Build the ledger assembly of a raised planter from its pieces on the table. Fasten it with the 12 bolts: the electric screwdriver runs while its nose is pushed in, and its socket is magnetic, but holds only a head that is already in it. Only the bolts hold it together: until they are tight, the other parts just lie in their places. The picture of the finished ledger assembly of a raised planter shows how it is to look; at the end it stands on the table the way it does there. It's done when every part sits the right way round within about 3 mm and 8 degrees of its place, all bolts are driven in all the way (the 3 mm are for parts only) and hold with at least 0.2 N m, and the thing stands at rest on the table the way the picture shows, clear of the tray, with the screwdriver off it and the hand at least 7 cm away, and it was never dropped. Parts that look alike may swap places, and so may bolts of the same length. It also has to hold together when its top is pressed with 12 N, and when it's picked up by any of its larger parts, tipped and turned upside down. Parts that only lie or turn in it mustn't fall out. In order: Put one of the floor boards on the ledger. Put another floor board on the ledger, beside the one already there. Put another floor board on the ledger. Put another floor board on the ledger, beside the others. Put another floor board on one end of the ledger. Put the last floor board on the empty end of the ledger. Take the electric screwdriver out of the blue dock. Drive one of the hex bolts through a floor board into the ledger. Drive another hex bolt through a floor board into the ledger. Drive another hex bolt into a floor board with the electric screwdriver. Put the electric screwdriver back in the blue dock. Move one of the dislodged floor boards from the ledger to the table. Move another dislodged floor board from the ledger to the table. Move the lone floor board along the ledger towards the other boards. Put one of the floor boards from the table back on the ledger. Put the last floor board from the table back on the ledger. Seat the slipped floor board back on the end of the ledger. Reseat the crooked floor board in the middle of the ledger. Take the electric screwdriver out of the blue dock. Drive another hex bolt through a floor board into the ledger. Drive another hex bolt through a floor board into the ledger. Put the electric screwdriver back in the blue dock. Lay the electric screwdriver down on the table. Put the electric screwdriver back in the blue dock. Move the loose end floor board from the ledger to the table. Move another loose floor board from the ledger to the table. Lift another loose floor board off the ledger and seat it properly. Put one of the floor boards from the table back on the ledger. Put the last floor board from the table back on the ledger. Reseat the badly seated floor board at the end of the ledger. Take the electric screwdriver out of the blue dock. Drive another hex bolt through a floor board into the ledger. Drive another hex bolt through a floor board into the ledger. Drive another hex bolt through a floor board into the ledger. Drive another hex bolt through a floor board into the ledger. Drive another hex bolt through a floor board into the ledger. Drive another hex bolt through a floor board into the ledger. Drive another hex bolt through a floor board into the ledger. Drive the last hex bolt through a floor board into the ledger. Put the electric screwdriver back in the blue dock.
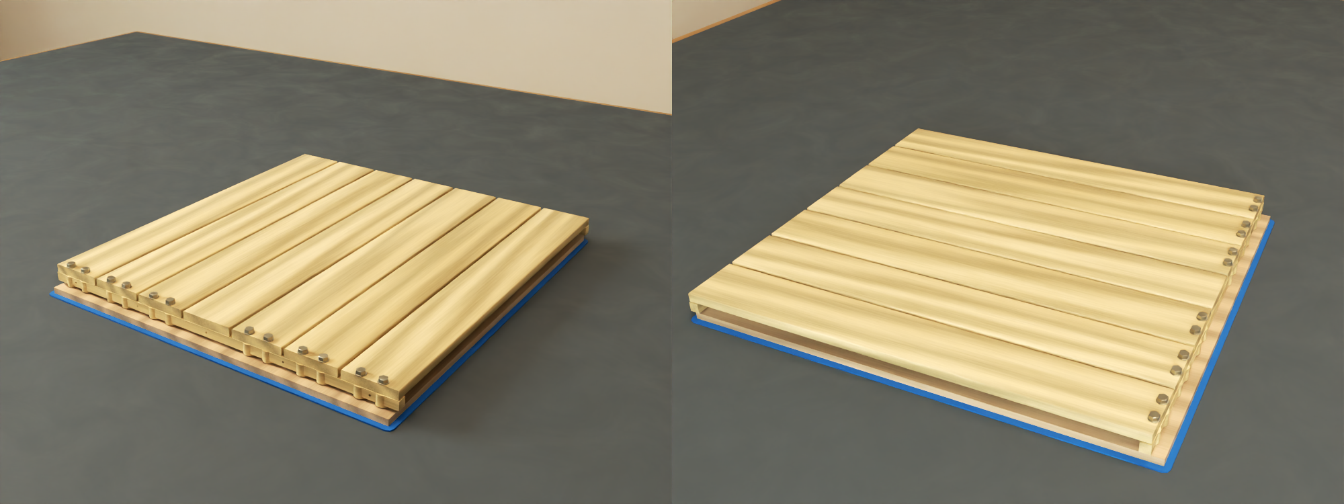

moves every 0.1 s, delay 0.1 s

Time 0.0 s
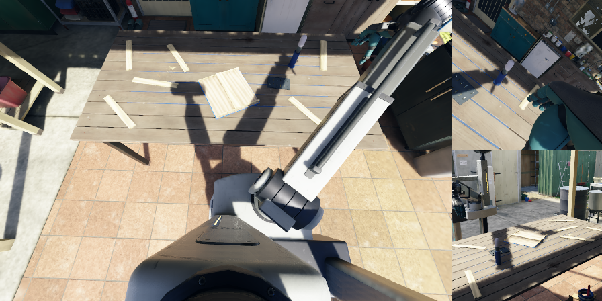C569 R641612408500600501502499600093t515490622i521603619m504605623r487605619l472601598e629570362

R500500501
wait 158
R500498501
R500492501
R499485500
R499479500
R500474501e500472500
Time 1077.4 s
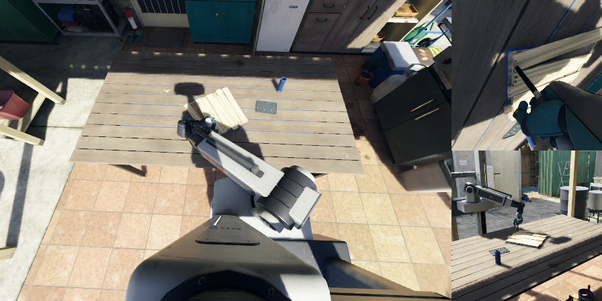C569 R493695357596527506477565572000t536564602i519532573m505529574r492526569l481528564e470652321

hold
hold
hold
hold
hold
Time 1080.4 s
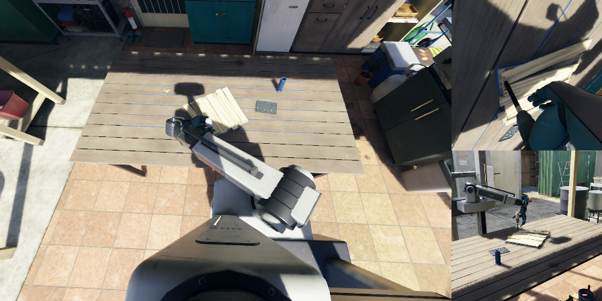C569 R476691356596528506476565572093t515490622i521604619m504605623r487605620l471602598e455649321

R476492500
R487495500
hold
hold
hold
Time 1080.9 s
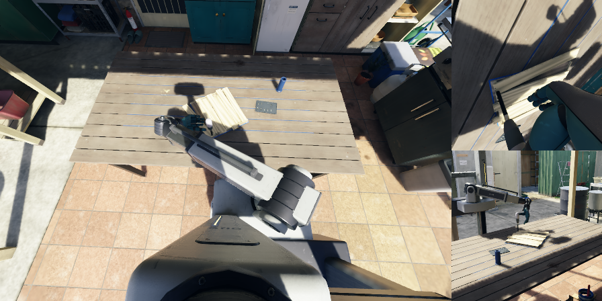C569 R469689355596528506476565572093t515490622i521604619m504605623r487605620l471602598e449647321

hold
hold
hold
hold
hold
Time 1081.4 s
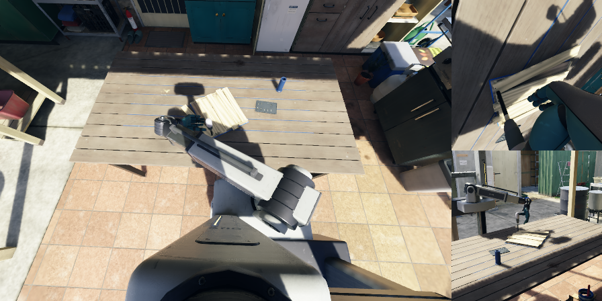C569 R469689355596528506476565572093t515490622i521604619m504605623r487605620l471602598e449647321

hold
hold
hold
hold
hold
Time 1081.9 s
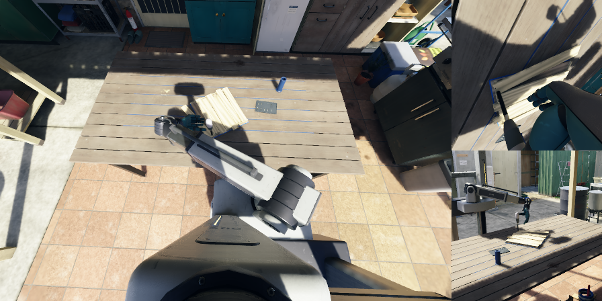C569 R469689355596528506476565572093t515490622i521604619m504605623r487605620l471602598e449647321

hold
hold
hold
hold
hold
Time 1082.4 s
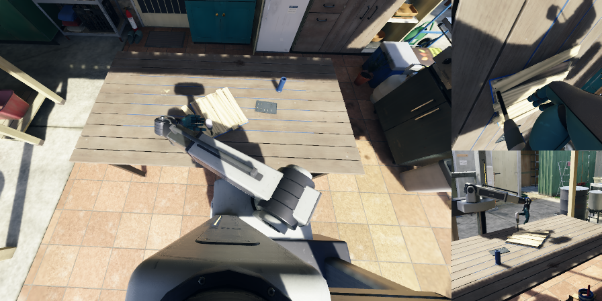C569 R469689355596528506476565572093t515490622i521604619m504605623r487605620l471602598e449647321

hold
hold
hold
hold
hold
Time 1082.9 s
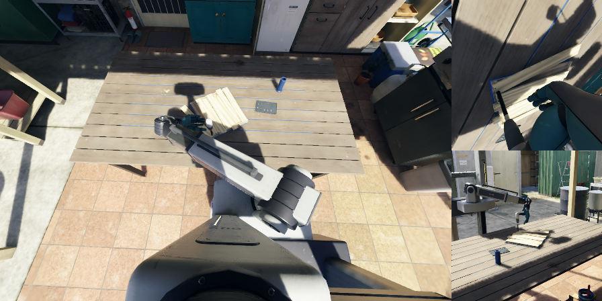C569 R469689355596528506476565572093t515490622i521604619m504605623r487605620l471602598e449647321

hold
hold
hold
hold
hold
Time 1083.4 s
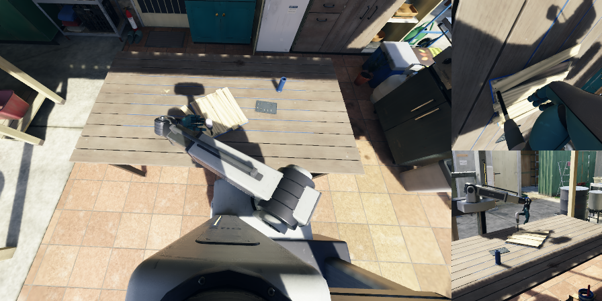C569 R469689355596528506476565572093t515490622i521604619m504605623r487605620l471602598e449647321

hold
hold
hold
hold
hold
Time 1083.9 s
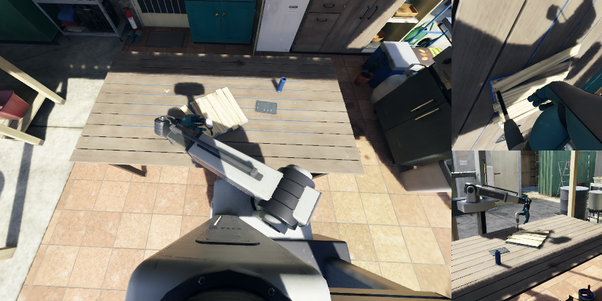C569 R469689355596528506476565572093t515490622i521604619m504605623r487605620l471602598e449647321

hold
hold
hold
hold
hold
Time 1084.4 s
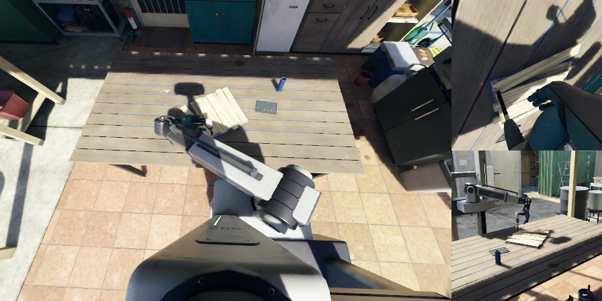C569 R469689355596528506476565572093t515490622i521604619m504605623r487605620l471602598e449647321

hold
R499499501
R488496501
R477493500
R472492499
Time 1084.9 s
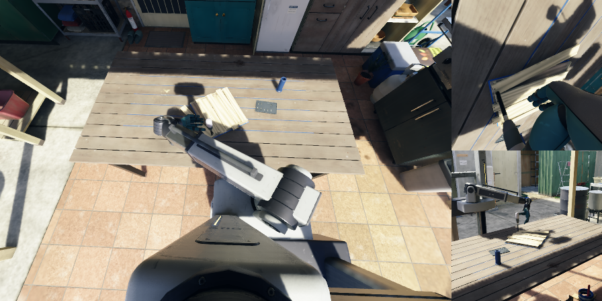C569 R465687355596528506476565572093t515490622i521604619m504605623r487605620l471602598e444646322

R474492498
R483494499
hold
hold
hold
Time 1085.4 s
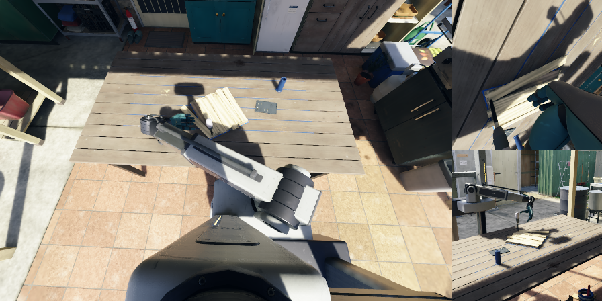C569 R456685354596528506476565572093t515490622i521604619m504605623r487605620l471602598e437644321

hold
hold
R500499501501499500500
R498496500504494501500
R495494500507489503500
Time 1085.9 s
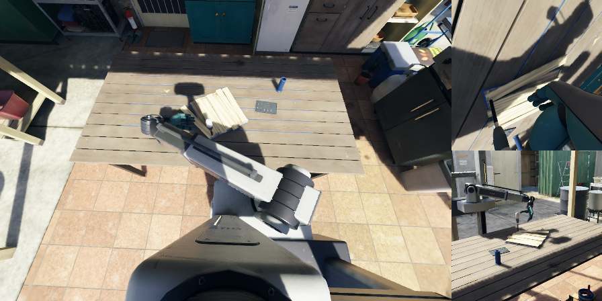C569 R456684355596528508475564573093t515490622i521604619m504605623r487605620l471602598e437644319

R492494501509487503500
R490495502510486503500
R489497502511486504500
R489497501511486504500
R488497502510485503500
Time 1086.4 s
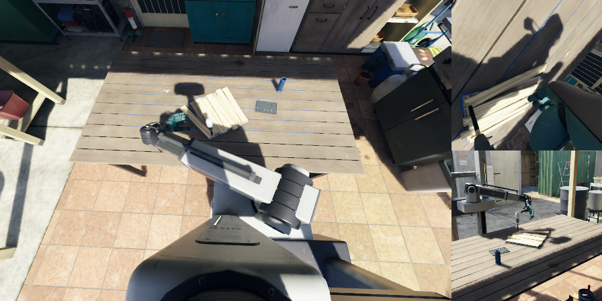C569 R450682356588529536453548574093t515490622i521604619m504605623r487605620l471602598e442645307

R487497502510485503500
R487498502510486503500
R486498502511486504500
R485498503510485504500
R485498503510485503500
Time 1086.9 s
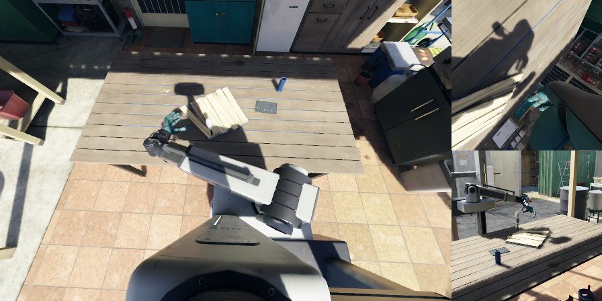C569 R442680357573524564432531566093t515490622i521604619m504605623r487605620l471602598e447649299

R485498503510486503500
R485498503511486503500
R485498503510486503500
R487499503508488503500
R493499503504493502500
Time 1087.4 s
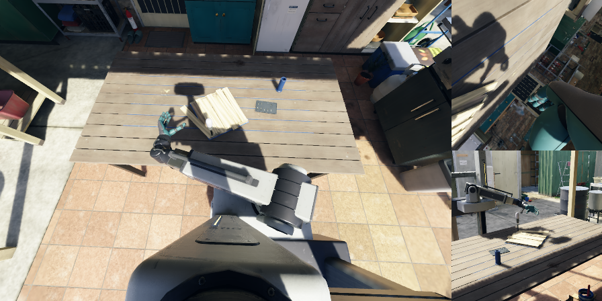C569 R432679359553514584415515551093t515490622i521604619m504605623r487605620l471602598e451655295

hold
hold
hold
hold
B497494500
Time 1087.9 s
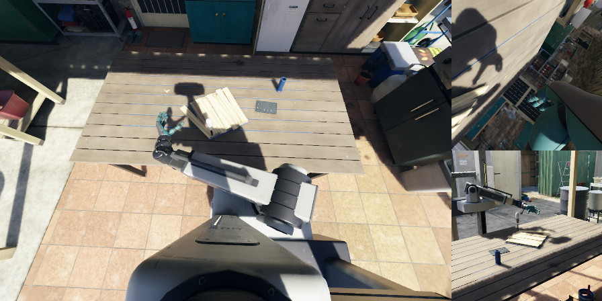C569 R430679360549513586413513548093t515490622i521604619m504605623r487605620l471602598e452656295

B493482500
B488470500
B484461500
B480454499
B479450499
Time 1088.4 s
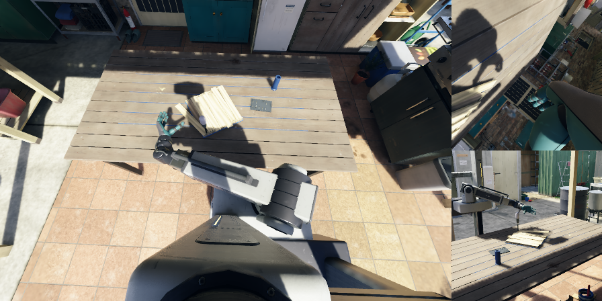C568 R439675361549513586413513548093t515490622i521604619m504605623r487605620l471602598e460652296

B478448500
B479450500
B482457500
R499501502500500500500 B485465500
B490475500
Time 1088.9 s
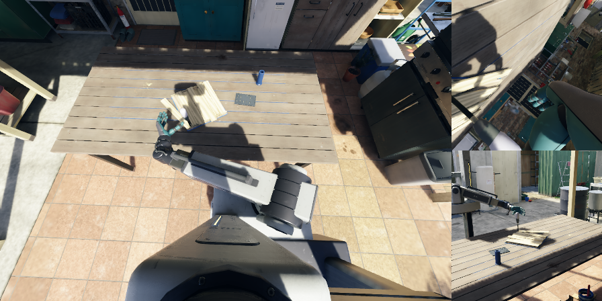C569 R432678362549513586413513548093t515490622i521604619m504605623r487605620l471602598e454655297

B495487500
hold
hold
hold
hold
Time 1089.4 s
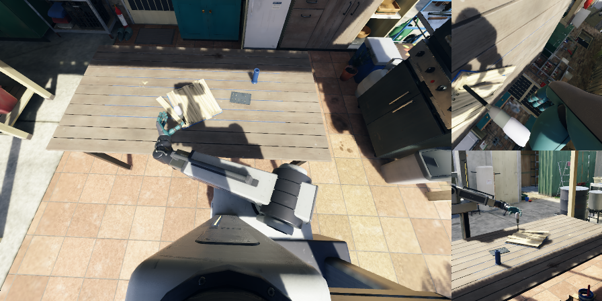C568 R428675369549512586413513547093t515490622i521604619m504605623r487605620l471602598e450652304

hold
hold
hold
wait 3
R501498501
R502494501
